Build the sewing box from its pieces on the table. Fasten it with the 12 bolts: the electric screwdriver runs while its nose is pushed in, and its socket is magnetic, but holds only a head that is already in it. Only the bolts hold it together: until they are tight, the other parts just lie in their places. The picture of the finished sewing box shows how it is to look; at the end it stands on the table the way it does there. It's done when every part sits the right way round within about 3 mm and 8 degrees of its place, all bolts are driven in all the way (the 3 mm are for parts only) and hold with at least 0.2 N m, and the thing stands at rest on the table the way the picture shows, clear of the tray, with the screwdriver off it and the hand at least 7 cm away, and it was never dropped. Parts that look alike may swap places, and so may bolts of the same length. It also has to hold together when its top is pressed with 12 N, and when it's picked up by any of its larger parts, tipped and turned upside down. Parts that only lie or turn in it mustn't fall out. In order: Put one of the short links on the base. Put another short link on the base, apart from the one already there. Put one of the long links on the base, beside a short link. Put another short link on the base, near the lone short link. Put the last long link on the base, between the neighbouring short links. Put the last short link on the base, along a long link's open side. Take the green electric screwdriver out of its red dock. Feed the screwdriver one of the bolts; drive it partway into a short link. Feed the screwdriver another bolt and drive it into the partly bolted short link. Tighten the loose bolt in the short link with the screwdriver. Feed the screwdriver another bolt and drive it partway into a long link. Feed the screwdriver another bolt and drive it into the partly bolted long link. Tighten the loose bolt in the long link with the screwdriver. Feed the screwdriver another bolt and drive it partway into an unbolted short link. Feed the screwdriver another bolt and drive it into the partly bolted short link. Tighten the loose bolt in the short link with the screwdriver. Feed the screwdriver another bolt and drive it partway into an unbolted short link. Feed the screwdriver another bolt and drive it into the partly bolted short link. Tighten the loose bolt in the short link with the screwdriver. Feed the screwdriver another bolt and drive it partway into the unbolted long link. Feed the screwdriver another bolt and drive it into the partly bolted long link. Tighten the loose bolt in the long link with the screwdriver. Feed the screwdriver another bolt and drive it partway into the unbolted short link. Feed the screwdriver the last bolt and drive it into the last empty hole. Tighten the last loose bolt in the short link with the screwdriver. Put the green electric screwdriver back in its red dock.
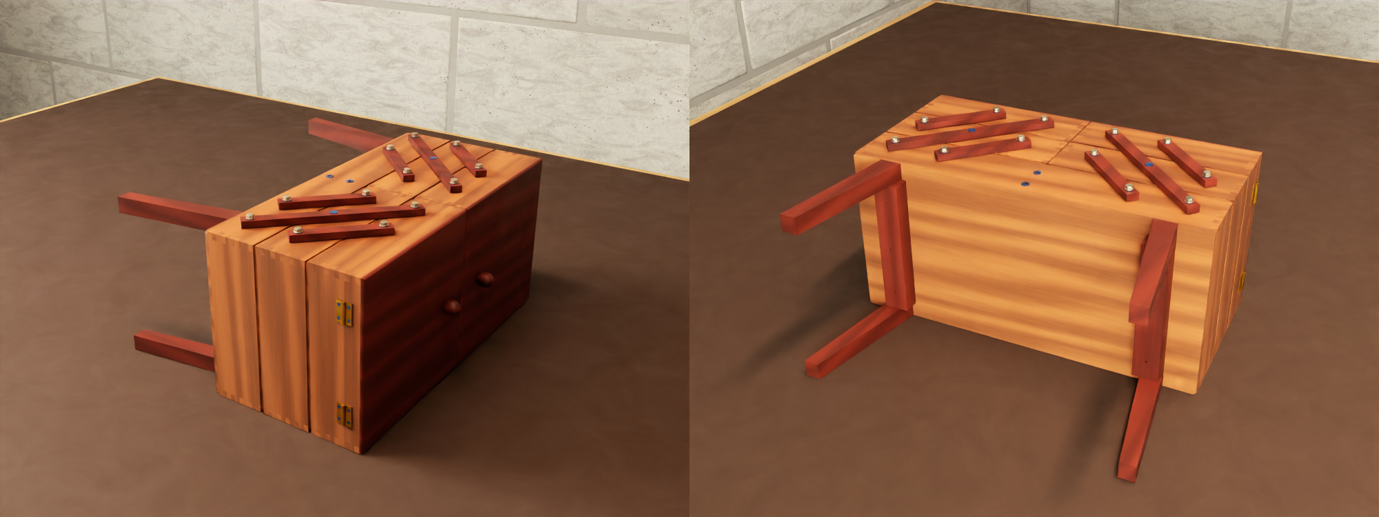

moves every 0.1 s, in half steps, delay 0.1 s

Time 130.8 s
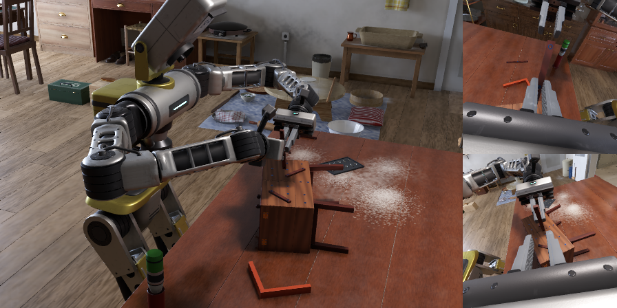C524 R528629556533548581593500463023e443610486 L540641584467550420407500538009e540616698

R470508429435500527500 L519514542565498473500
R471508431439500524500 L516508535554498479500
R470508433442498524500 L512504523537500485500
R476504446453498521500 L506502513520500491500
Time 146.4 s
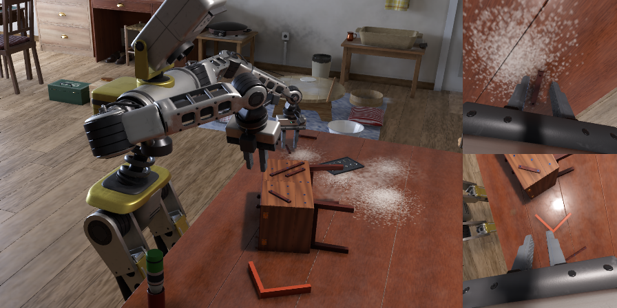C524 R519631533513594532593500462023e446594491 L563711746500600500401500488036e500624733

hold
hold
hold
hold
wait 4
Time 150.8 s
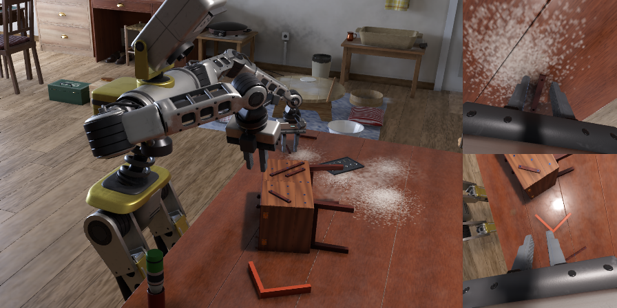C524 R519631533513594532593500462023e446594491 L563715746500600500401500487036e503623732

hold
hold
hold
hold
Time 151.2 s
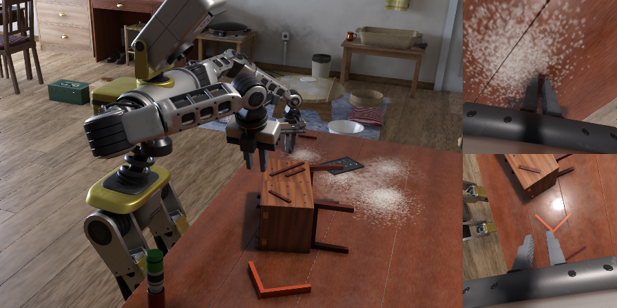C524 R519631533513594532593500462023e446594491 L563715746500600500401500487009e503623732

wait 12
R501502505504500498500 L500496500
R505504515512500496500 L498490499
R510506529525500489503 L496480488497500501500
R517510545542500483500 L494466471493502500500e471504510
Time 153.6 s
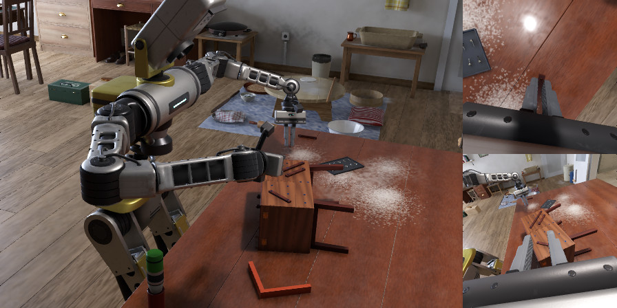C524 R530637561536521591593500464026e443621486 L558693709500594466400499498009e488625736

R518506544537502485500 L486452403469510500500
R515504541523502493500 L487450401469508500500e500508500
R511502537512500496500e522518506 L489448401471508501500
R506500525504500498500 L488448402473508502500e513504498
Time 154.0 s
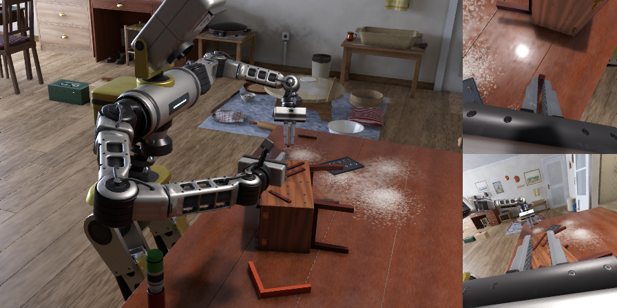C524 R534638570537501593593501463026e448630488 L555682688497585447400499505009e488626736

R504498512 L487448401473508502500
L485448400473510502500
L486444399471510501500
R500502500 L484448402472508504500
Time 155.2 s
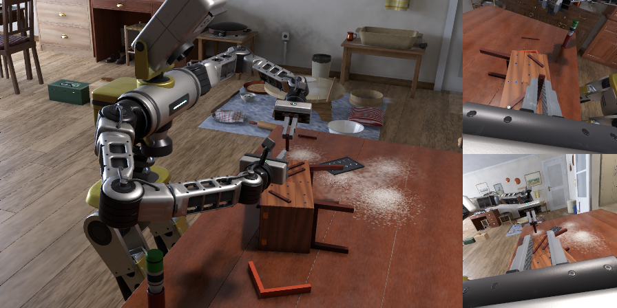C524 R534638571537501593593500463026e450630488 L546648624477540411403499525009e512617727

L487450404473508507500
L485450407473508507500e560478450
L484452409473508507500
L487448408474508508500
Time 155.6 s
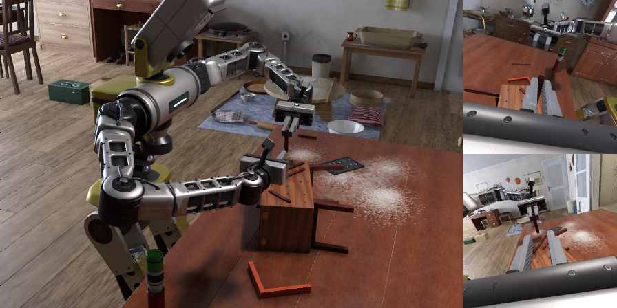C524 R534638571537501593593500463026e450630488 L543637603469520407405499531009e526612717

L485452412476508509500
L484456418477506507500
R500500500 L483466427480504507500e540510445
L485478440488504504500
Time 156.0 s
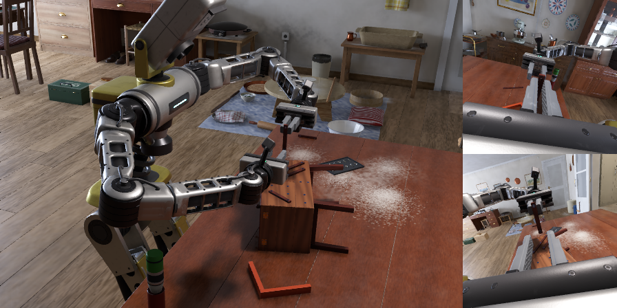C524 R534638571537501593593500463026e450630488 L539628586464503407407499536009e536614704

L486488457495502501500
L492494474
L497498486
hold
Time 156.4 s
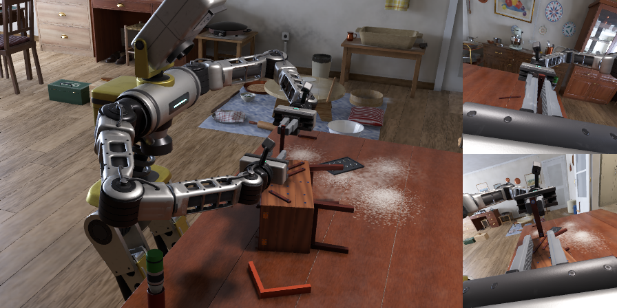C524 R534638571537501593593500463026e450630488 L538626579463500407407500537009e540614699

hold
hold
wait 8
R502500504
R507498509
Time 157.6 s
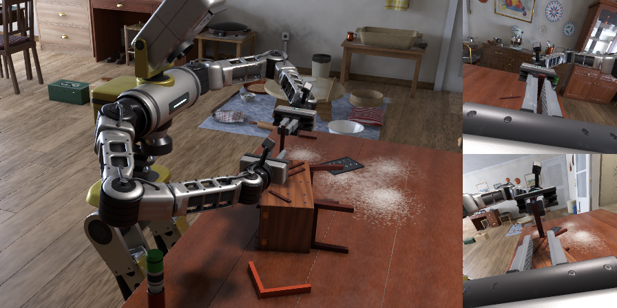C524 R534638572537501593593500463026e450630488 L538626579463500407407500537009e540614698

R509498517
R512500523
R511502525
R509500524
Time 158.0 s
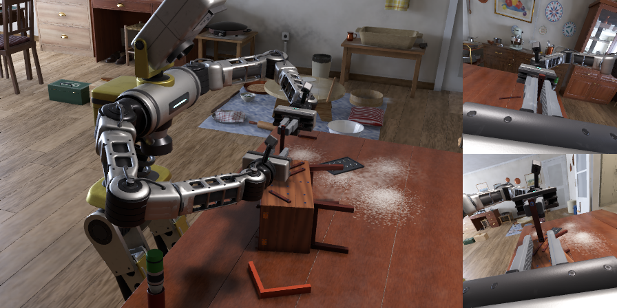C524 R537638576537501593593500463026e454631489 L538626579463500407407500537009e540614698

R506500517
R504500512
R501500505
R501500503
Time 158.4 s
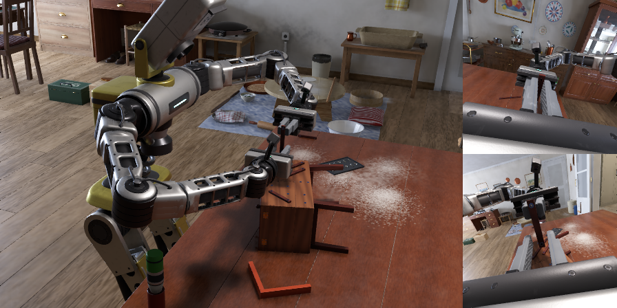C524 R538638579537501593593500463026e456631490 L538626579463500407407500537009e540614698

hold
hold
R500500500500500500474
hold
hold
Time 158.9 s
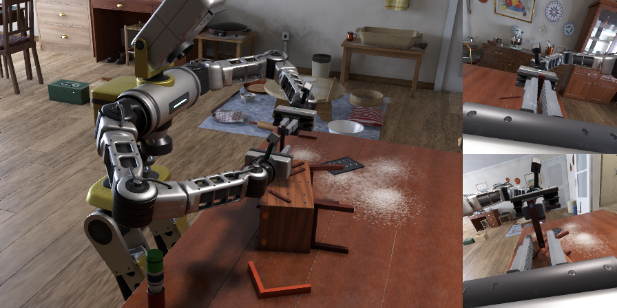C524 R538638579537501593593500463009e456631490 L538626579463500407407500537009e540614698

hold
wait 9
L500500500500500500514
L500500500500500500513
hold
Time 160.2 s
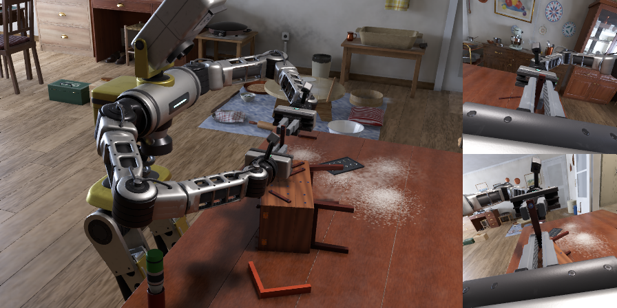C524 R537638579537501593593500463009e456631490 L538626579463500407407499537023e540614698

hold
L502500501
L503500507
L505500515
L508500526501500498500
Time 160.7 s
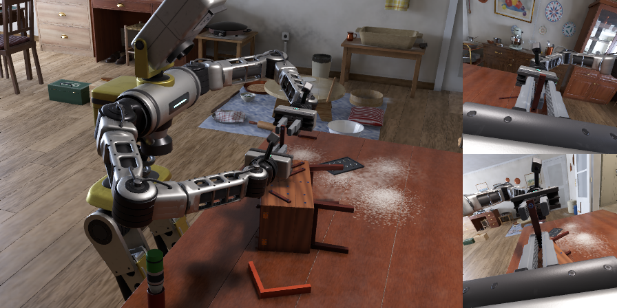C524 R538638579537501593593500463009e456631490 L538626580463500407407500537022e539614700

R500500500496500502500 L514502539505500499500
R497506493482500508500 L521504547517500494500
R493510484467500513500 L523508551530500488500
R490514473451500520500 L523508555544500482500
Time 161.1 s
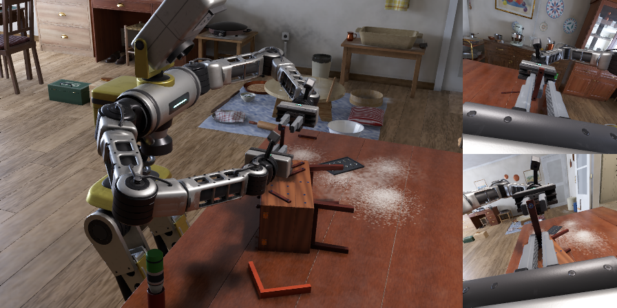C524 R537639578537510592593500463009e456623489 L541627588463510408407499537022e535608706

R487518467441498525500e501392503 L524510561555500477500e467420516
R486518461435500527500 L527510567562500474500
R485518459433500527500 L527508572565500473500e476444502
R484512456433500527500 L529508573564500475500
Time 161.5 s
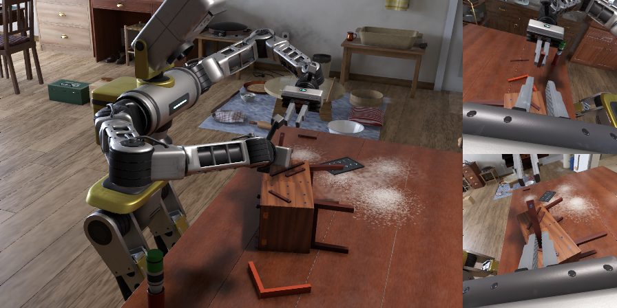C524 R534642571531554578593500463009e456600491 L546629602468551420407500537022e528594708

R484508456438500526500 L530508571562500474500e491460488
R487506464451502520500 L530506567561500476500
R492504479468500514500 L528504563558500476500
R497502489484500507500 L522504548544500482500
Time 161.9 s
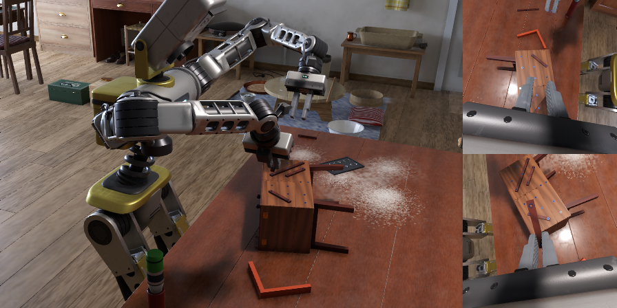C524 R531644562520585550593500462009e460586498 L553630617481585451407499536022e526585705

L514502532528502489500e502490485
L505502515515502495500
hold
hold
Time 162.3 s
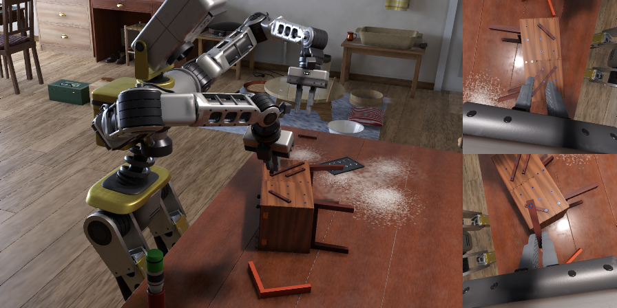C524 R531644561518587546593500462009e460585499 L555631623487594468407500537022e526584703

hold
L500500500
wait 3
R502506504496496500500 L501504510504500498500
R506512510489490503500 L505508526509500496500
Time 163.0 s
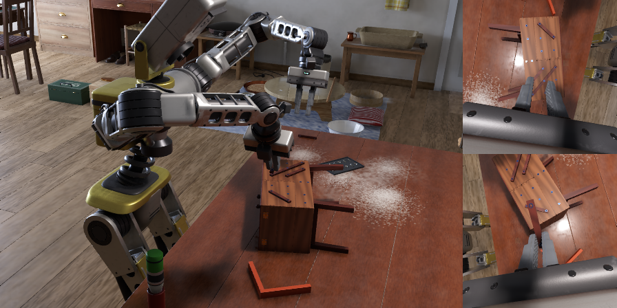C524 R531644562518587545593500463009e461585499 L555631624488594469407500537022e526584703

R516524524480478507500e555480540 L515514553517500494500e499516518
R528536535468466507500 L525522580527500490500
R534546544461460507500 L531530593530500488500
R538546546457458505500 L531532593530500488500e495530527
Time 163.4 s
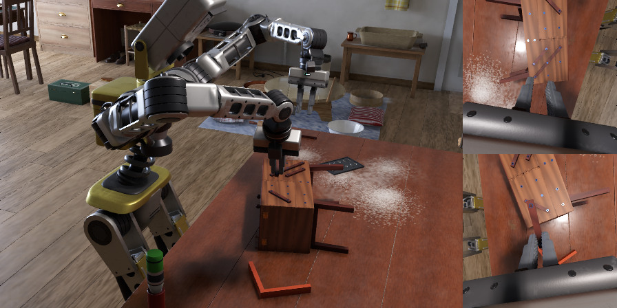C524 R536652568505596528599499485009e477581512 L560636639494599486407500537022e525587708

R541546548461454503500 L524528573525500489500
R545550553466448498500 L517520550518500492500
R546550555476444497500 L510510527512500496500
R546548555484442495500
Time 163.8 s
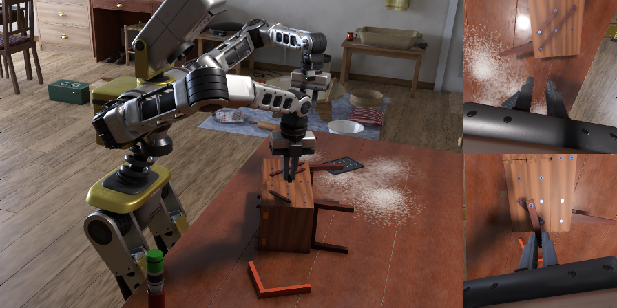C524 R546662580499600504597500524009e494585533 L564640651500600500407500537022e524591711

R544546554493442496500
R541544552497444498500
R533534538499454497500
R521522524501470498500
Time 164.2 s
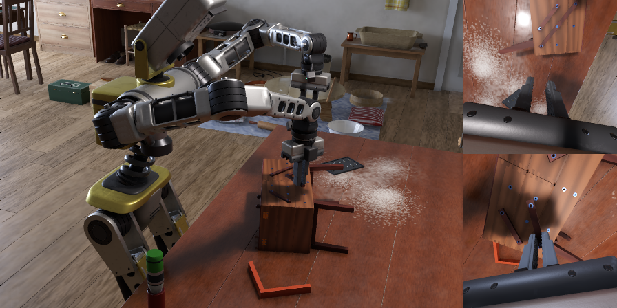C524 R554671590500600499580501560009e502596545 L564640651500600500407500537022e524591711

R510510511501484498500
L500500500
hold
hold
hold
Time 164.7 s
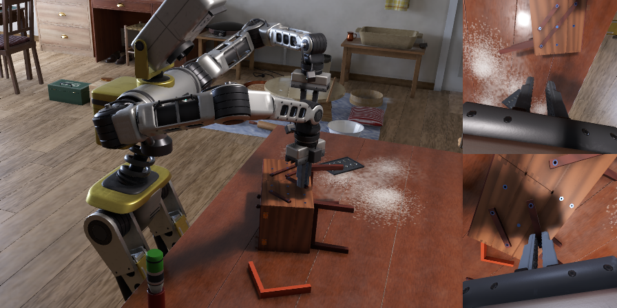C524 R555672592500600500576500565009e503597546 L564640651500600500407500537022e524591711

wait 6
R500502500
R500506500e500498504
R498512499
R498516499
R499520497499500502500
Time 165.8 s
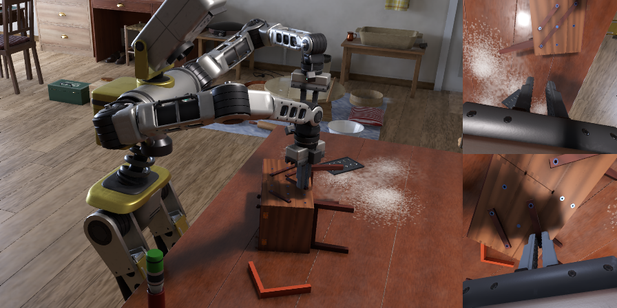C524 R555674592500600500576500565009e503598546 L564640651500600500407500537022e524591711

R501518498
R500510500
R499506502
R500504500
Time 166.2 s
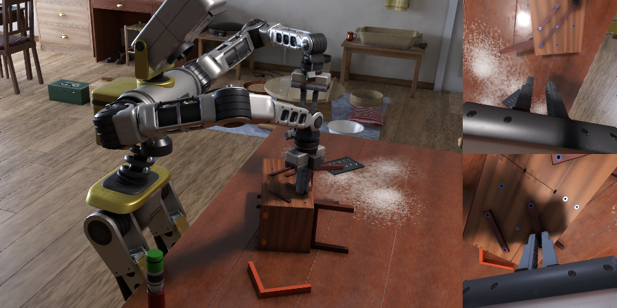C524 R555677591500600499576501565009e504599547 L564640651500600500407500537022e524591711

R500504500
R500504500
R498504499
hold
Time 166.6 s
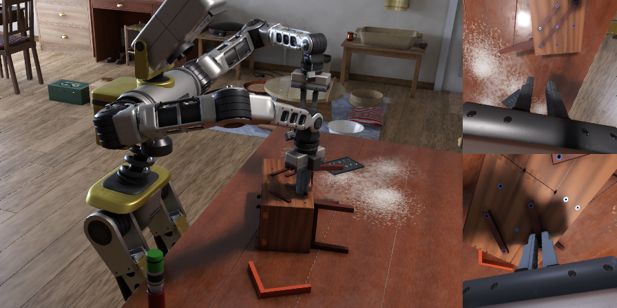C524 R555678592500600499576501565009e504600547 L564640651500600500407500537022e524591711

hold
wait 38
R500504500500500500514
R500504500500500500508
hold
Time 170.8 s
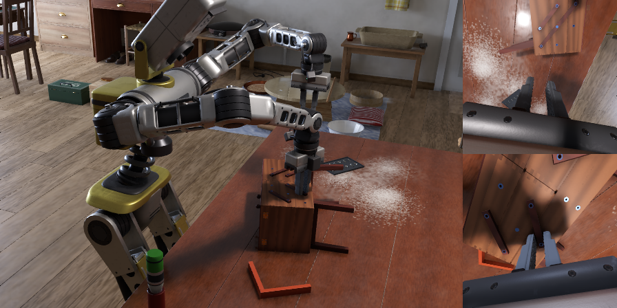C524 R555678591500600499576501565017e504600547 L564640651500600500407500537022e524591711

R500500500
R500498500
R499496502
R500490500500502500500
R499482497500504500500
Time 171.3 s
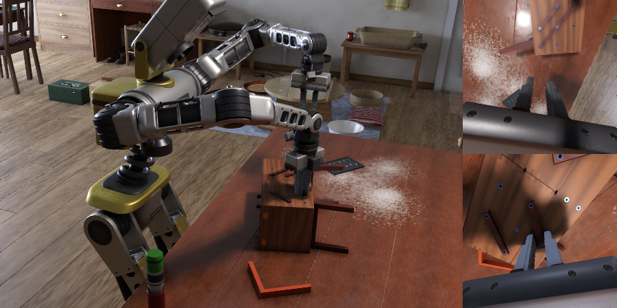C524 R555678592500600499576501565017e504599547 L564640651500600500407500537022e524591711

R499474483500514500513
R493474461500528500500
R487482436500540500500
R482490417500546500500e470470440
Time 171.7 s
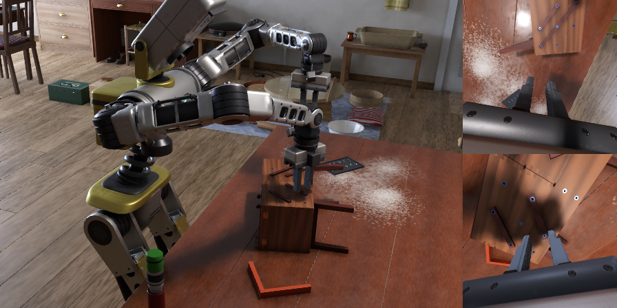C524 R554673586500600499585500553030e501595540 L564640651500600500407500537022e524591711

R479500406500552500500
R480506404500554500500
R480512404502554501500
R479518406502554501500
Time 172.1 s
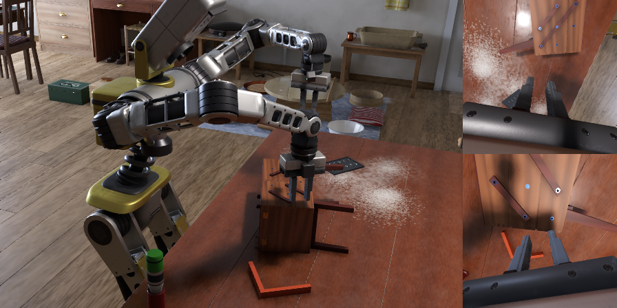C524 R550673566500600500599500517030e494591526 L564640651500600500407500537022e524591711

R478526408500554500500e467514438
R479532411497554501500e466532436
R480534409499552502500e466542436
R479532406500552500500e461536440
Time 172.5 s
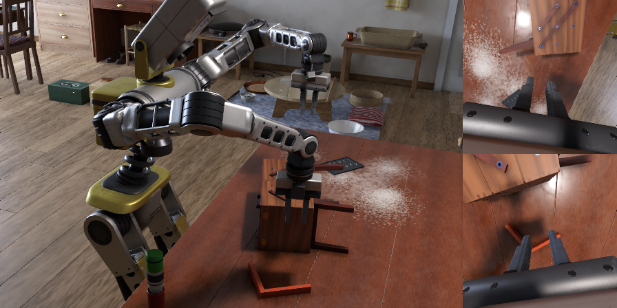C524 R545679546500600500597500477030e486596513 L564640651500600500407500537022e524591711

R479534406500554500500e460536446
R480540409500554500500e462538454
R483540408497554501500
R485534407497554501500e467532466
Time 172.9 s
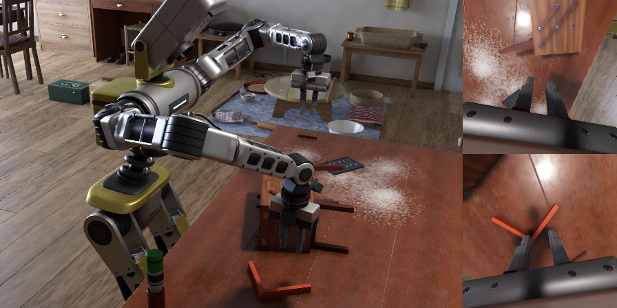C524 R541687526500600501580501440030e478604503 L564640651500600500407500537022e524591711

R483532408500554500500
R479536406500552500500
R476538407500552500500
R478536408498552499500
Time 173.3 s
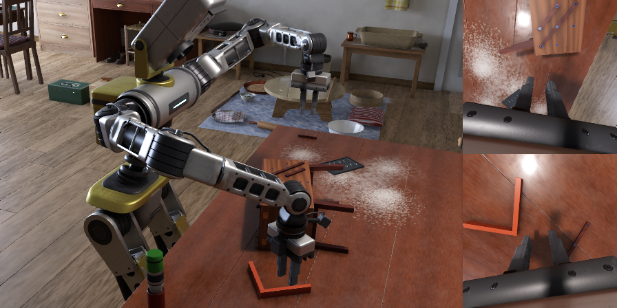C524 R537695506499600500551501414030e472610497 L564640651500600500407500537022e524591711

R480536409498552499500e475542483
R481536407500552500500 Le500502500
R482530422500544500500e488532493
R487518448498528499500 Le500494500
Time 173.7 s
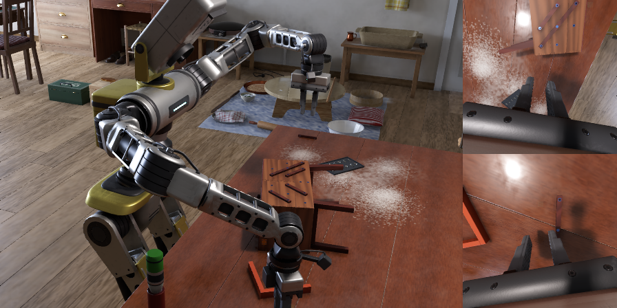C524 R533702486500600501514501401030e468617494 L564640651500600500407500537022e524592711

R489512475499516502500e495512497
R499500490
hold
hold
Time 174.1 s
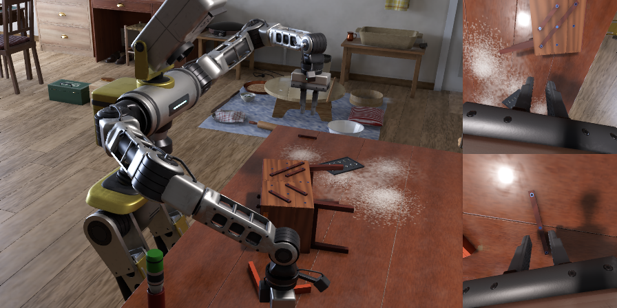C524 R531704481499600500503500400030e468619494 L564640651500600500407500537022e524591711

hold
hold
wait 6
R501506498
R503518499
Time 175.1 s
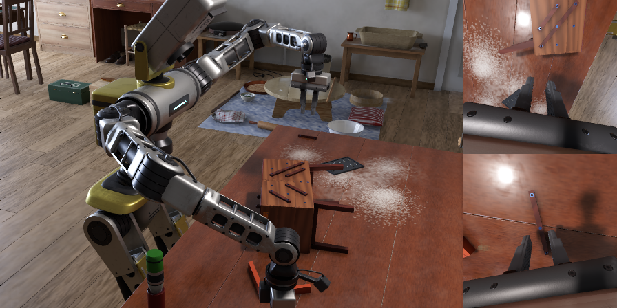C524 R531705481499600500504500400030e468619494 L564640651500600500407500537022e524591711

R505532499
R507544500
R507542500
R504534500
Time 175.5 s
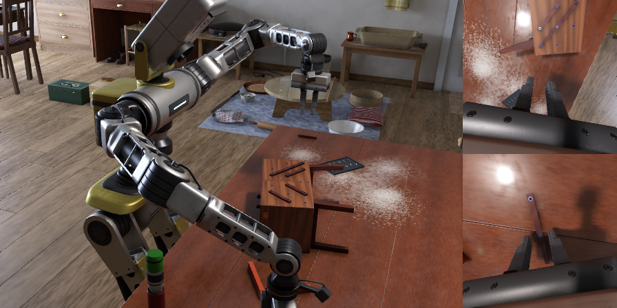C524 R533713481499600500504500400030e471625496 L564640651500600500407500537022e524591711

R502520501
R500510500
hold
R500500500
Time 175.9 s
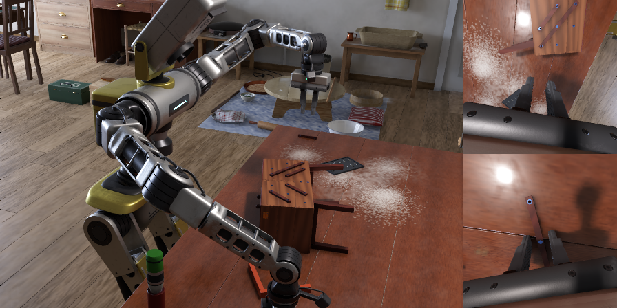C524 R533716481499600500504500400030e472626497 L564640651500600500407500537022e524591711

R500500500500500500470
R498500499
hold
hold
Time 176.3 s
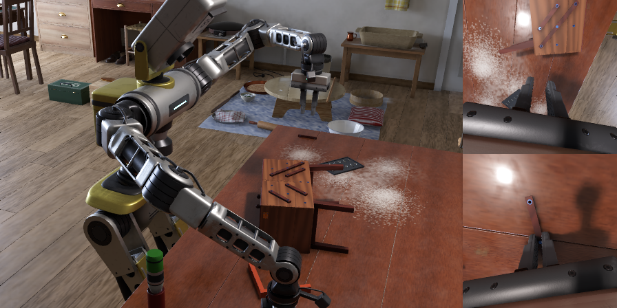C524 R533716481499600500504500400009e472626496 L564640651500600500407500537022e524591711

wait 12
R500498500
R500492500
R501482505500502500500
R503470523500506500500
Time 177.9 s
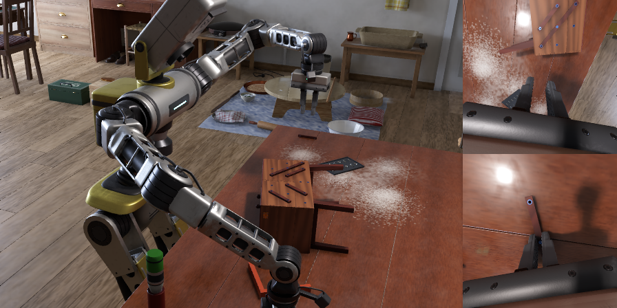C524 R533714481499600500503500400009e471625496 L564640651500600500407500537022e524591711

R505458543500510500500
R509452563500516500500
R512450582500520500500
R516452591500522500500
